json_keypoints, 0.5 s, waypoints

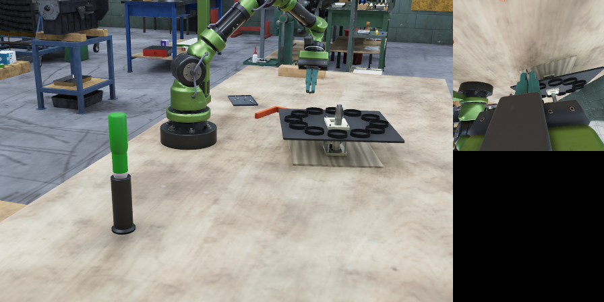R 314 292 125, 5 -52 -85, 99 10 0, 6. Camera 563 -1418 504, -28 90 -33, 95 30 1
{"arm": {"points": [308.4, 353.7, 227.6, 301.3, 290.3, 125.2, 327.2, 292.9, 125.1]}}

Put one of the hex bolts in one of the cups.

{"arm": {"points": [403.2, 295.0, 217.8, 389.6, 213.3, 130.4, 409.6, 212.6, 130.3]}}
